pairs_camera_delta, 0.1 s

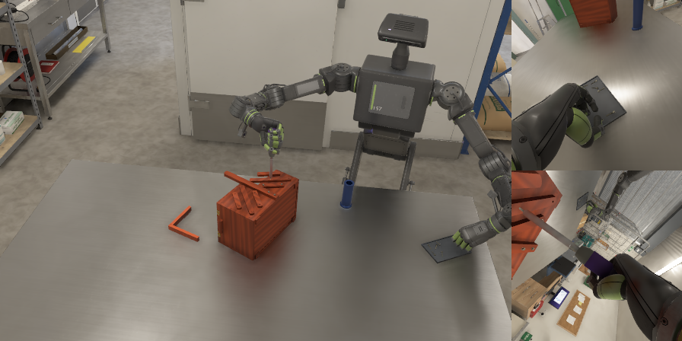R 61 -66 1696, 8 73 -68, 99 4 16, 0, tips 35 63 103, 20 36 69, 5 35 69, -9 32 64, -21 38 54. L 742 261 1849, -7 59 80, 98 -12 18, 1, tips 18 -35 106, 19 -58 108, 7 -44 75, -10 -40 66, -21 -39 60. Base. Camera 2090, 1 -80 -60

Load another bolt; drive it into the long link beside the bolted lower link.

R: position x=+0 y=+0 z=+1 rotation rx=+0.2 ry=+0.0 rz=+0.1 thumb thumb_x=-2 thumb_y=+3 thumb_z=-1 index index_x=+1 index_y=+8 index_z=-12 middle middle_x=+1 middle_y=+8 middle_z=-10 ring ring_x=-2 ring_y=+11 ring_z=-12 little little_x=+1 little_y=+0 little_z=+0 | L: position x=+0 y=+0 z=+0 thumb thumb_x=+0 thumb_y=+1 thumb_z=+0 middle middle_x=+0 middle_y=+0 middle_z=+0 ring ring_x=+0 ring_y=-1 ring_z=+0 little little_x=+0 little_y=+0 little_z=+0 | base forward=+0 left=+0 turn_left=+0.0
